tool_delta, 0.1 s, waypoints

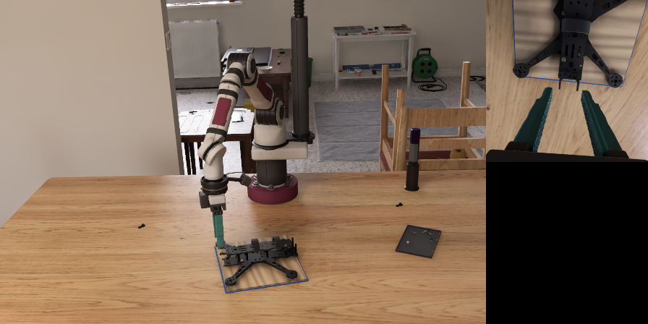R -105 741 1274, 0 100 0, 19 0 -98, 43. Camera 830, -2 38 92, 100 6 0

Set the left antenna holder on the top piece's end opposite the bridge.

R482483492500501501494
